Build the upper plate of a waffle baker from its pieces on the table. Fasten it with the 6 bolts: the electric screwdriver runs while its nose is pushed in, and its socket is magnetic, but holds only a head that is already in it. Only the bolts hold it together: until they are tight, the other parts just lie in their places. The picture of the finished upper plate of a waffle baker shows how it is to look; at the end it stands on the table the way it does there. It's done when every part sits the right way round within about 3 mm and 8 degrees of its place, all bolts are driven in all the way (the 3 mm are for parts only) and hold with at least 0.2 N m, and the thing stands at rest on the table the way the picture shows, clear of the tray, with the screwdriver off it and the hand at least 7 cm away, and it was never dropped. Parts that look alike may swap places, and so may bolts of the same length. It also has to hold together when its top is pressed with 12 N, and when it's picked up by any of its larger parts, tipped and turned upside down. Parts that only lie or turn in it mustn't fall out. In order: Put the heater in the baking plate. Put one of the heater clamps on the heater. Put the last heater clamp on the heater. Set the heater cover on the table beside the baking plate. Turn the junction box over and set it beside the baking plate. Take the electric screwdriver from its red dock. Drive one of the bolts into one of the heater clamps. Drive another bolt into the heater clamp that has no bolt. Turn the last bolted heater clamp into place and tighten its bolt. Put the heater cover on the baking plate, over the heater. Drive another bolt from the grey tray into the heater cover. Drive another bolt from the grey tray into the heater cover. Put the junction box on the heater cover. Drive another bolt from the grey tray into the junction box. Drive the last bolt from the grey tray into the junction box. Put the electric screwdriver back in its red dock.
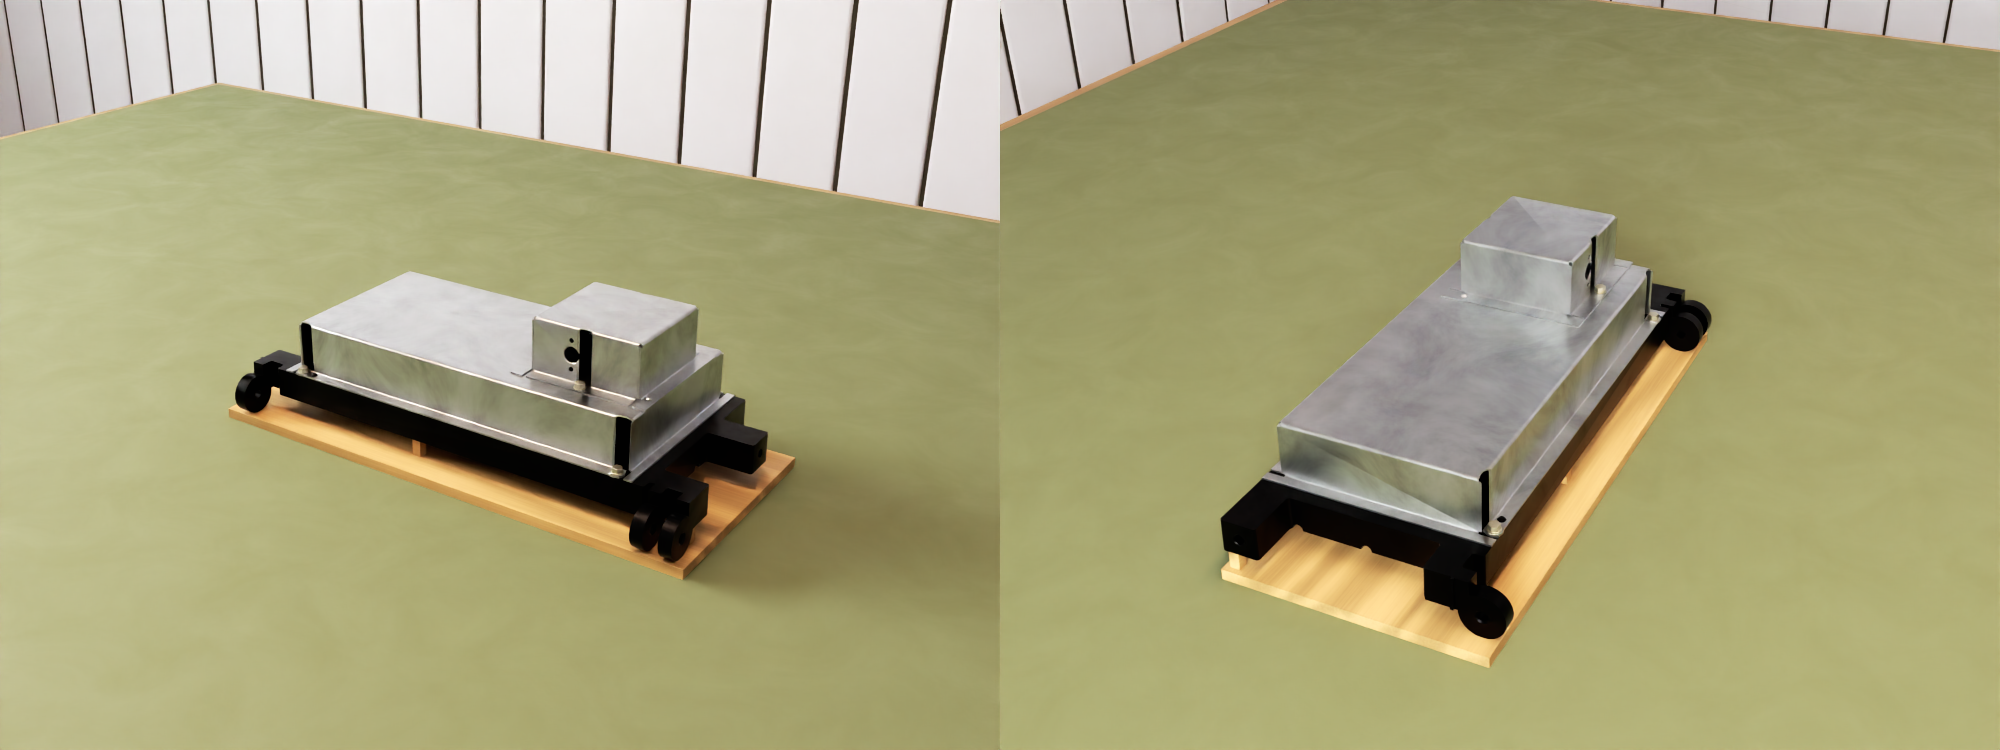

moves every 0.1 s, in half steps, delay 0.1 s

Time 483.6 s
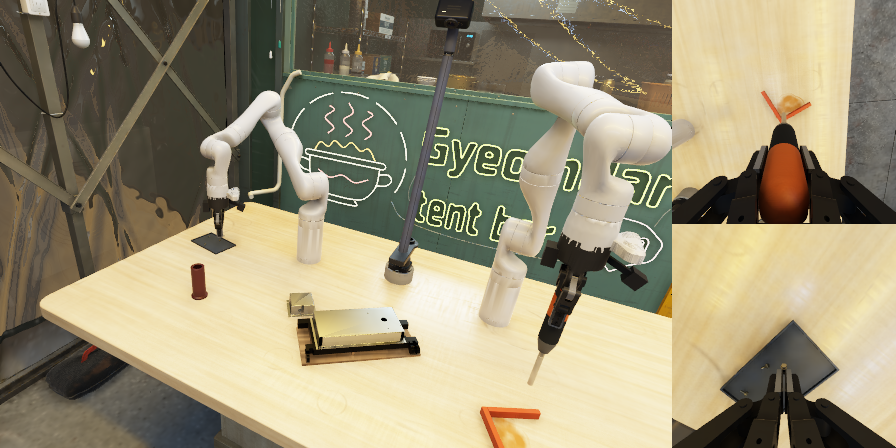C525 R406668578499600501518501402002e441559640 L613601391501600501449501414035e624508468

hold
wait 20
R503498496 L495498503500502500500
R508492485499504498500 L482500509501508502500
R516486467497506495500 L461500516502516504500
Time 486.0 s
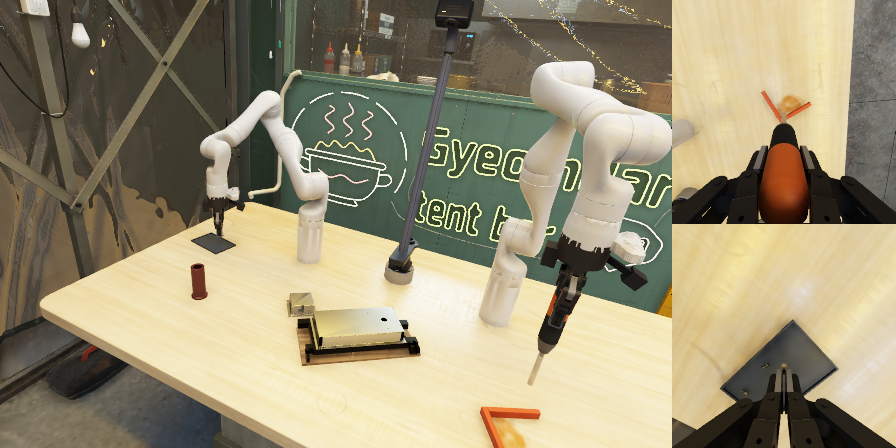C525 R406668577499600501518501402002e441559640 L613601391501600501449501414035e624508468

R526478450495508491500 L440502523503524505500
R536470436492512489500e482476471 L421504530504532507500
R545464422490514485500 L408506535505540509500
R548462414491514482500 L400504537504544512500
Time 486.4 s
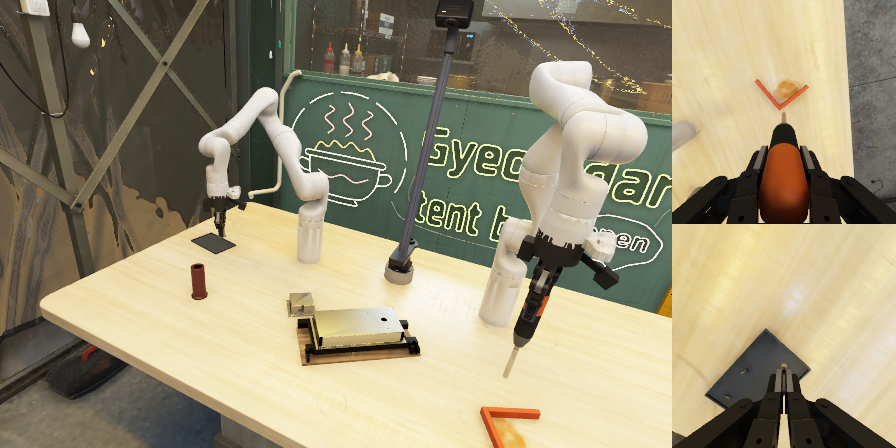C525 R412664568504600498512497401002e438555635 L601602395497600503435500424035e623508469

R547460410491516482500 L395504537504544512500
R547458410490516481500 L395504537502544512500
R549460409490516481500 L394504540503544514500
R549464409490516481500e473484458 L396502539501542515500
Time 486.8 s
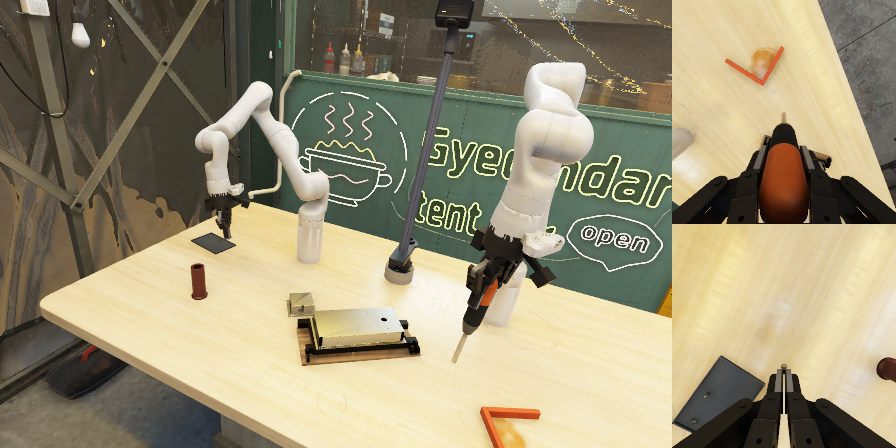C525 R422655549515598491500491400002e433550626 L579604403491599507414496449035e620509468

R549472409490516481500 L396504539501542515500
R549480409490516481500 L395504541500544513500
R553490407492516480500 L395506541498542514500
R555496403492516480500 L397502540498542517500
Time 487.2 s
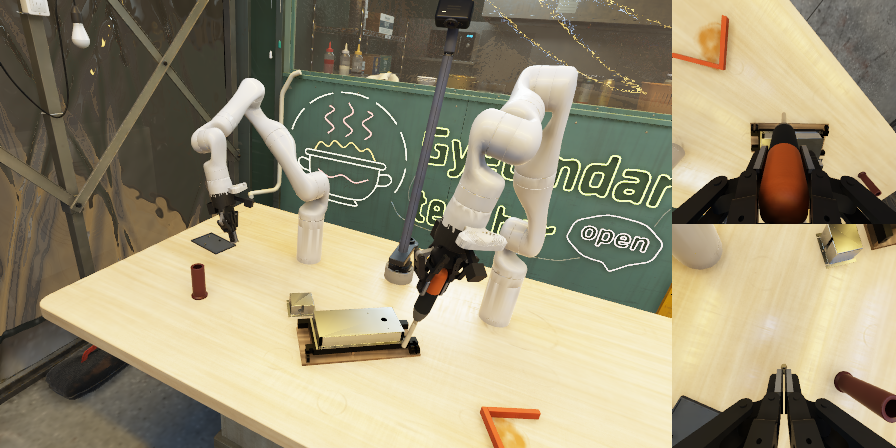C525 R431649533525595484488486402002e426547616 L560605410485598511404488474035e614511465

R554500401493516479500 L400502537498542517500
R554498401493516479500e450514436 L399502540498542517500
R554498401492516477500 L399504540496542518500
R555498403492516477500 L400504537496542518500
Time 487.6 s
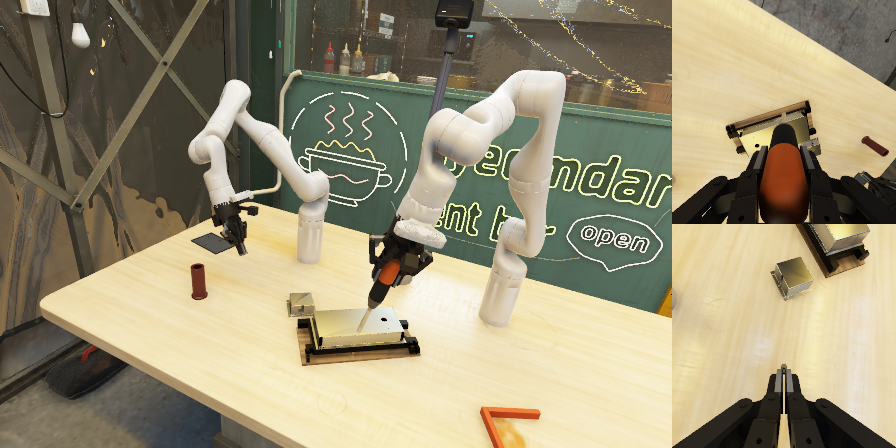C525 R444648510538589475473485405002e416548603 L535606419478596516403476509035e607514462

R555504406493514479500e455524431 L399504535494540519500
R553510407493514479500 L401506536494538519500
R550516406495514478500 L405508534496536518500
R547522405495514478500 L417512530497530515500
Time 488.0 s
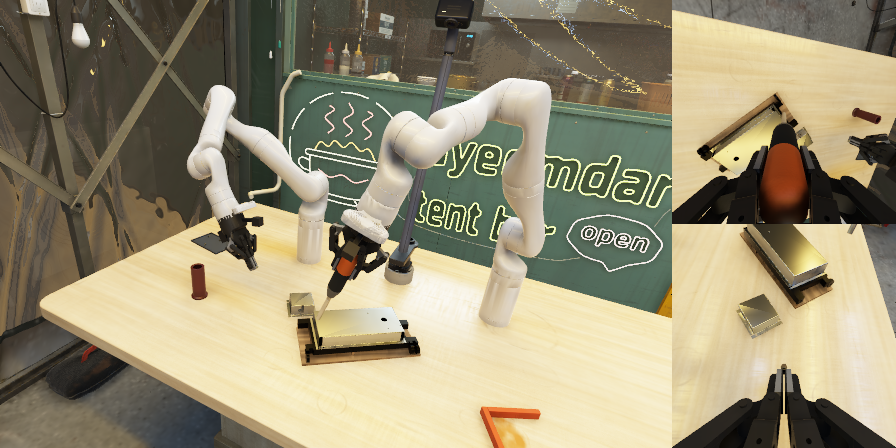C525 R456649490548581468461487409002e406553587 L513608427471594520414465538035e599519458

R550524406497514477500 L438516524498522513500
R552526405497514477500e465550412 L457514518498514510500
R552526405497514477500 L477514512498506505500
R552528410496512480500 L491510505
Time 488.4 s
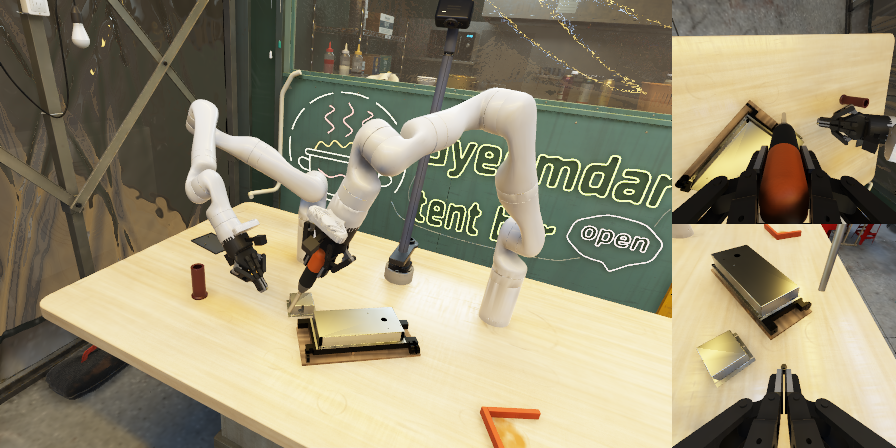C525 R467654470558572462451493413002e397564569 L499611433467591524425460553035e592524455

R544526420497512481500
R535520434499508485500 L500498500
R522514452499506489500
R515510469499504494500
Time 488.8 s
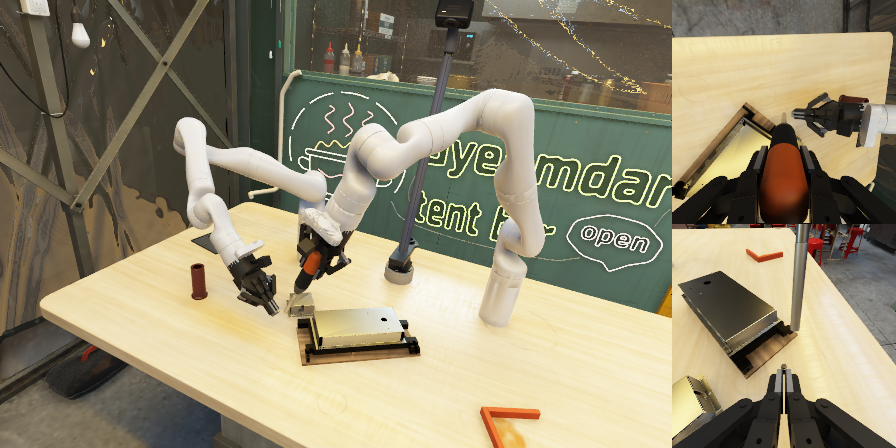C525 R476658455564564457445499417002e393576552 L498613433467591524426459553035e591524455

L502496499
hold
hold
hold
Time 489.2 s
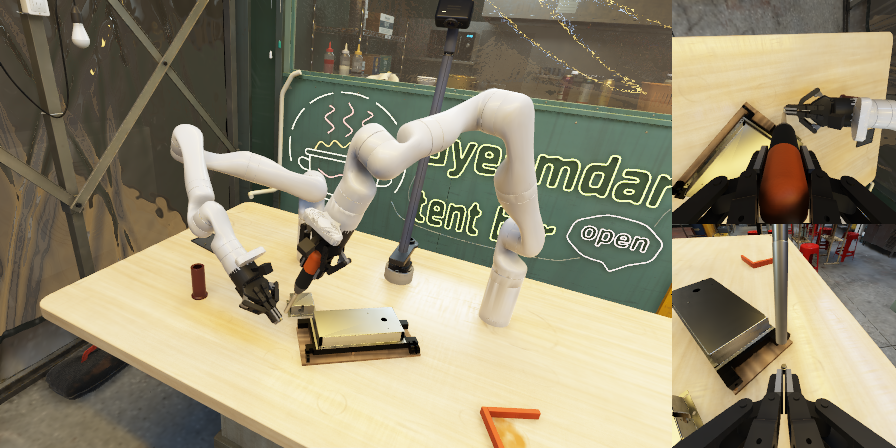C525 R478660449565561455443501418002e392579549 L498612434467591524426459553035e591524455

R500500500
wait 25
L498502501
L496506502
L493510504
